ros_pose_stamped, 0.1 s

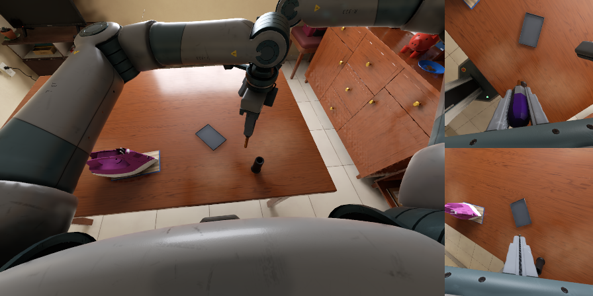R 590 -128 307, -7 40 -92, 18 -90 -40, 2. L 431 -126 301, 0 -1 -100, 88 -48 0, 29. Base. Camera 124 -8 714, 50 -5 -86, -9 -100 0
right_pose: {position: {x: 0.5897, y: -0.1282, z: 0.3069}, orientation: {x: -0.974, y: -0.097, z: 0.013, w: 0.204}}
right_gripper: {position: 0.0016}
left_pose: {position: {x: 0.4306, y: -0.1263, z: 0.3007}, orientation: {x: 0.859, y: 0.512, z: -0.004, w: 0.005}}
left_gripper: {position: 0.0290}
base: {forward: 0.0000, left: 0.0000, turn_left: 0.000}

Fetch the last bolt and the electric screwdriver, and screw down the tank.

right_pose: {position: {x: 0.5832, y: -0.0779, z: 0.2923}, orientation: {x: -0.911, y: -0.253, z: -0.035, w: 0.324}}
right_gripper: {position: 0.0000}
left_pose: {position: {x: 0.4514, y: -0.0713, z: 0.3335}, orientation: {x: 0.811, y: 0.585, z: -0.005, w: -0.002}}
left_gripper: {position: 0.0190}
base: {forward: 0.0000, left: 0.0001, turn_left: 0.000}
